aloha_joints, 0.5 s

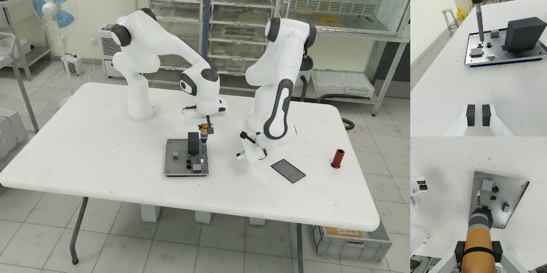R joints 4 27 47 103 -16 68 -144, 484 74 251, -15 -6 -99, 33 -94 0, 35. L joints -28 18 25 149 90 51 8, 466 245 90, 21 -84 -50, -98 -16 -14, 10. Camera 1648 196 1075, -80 -8 -60, -13 99 4
[-0.484, 0.312, 0.441, 2.595, 1.563, 0.888, 0.138, 0.12, 0.064, 0.464, 0.818, 1.794, -0.275, 1.183, -2.507, 0.44]

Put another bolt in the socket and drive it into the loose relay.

[-0.412, 0.251, 0.421, 2.579, 1.371, 0.647, -0.235, 0.12, -0.057, 0.403, 0.805, 1.961, -0.260, 1.069, -2.604, 0.00]
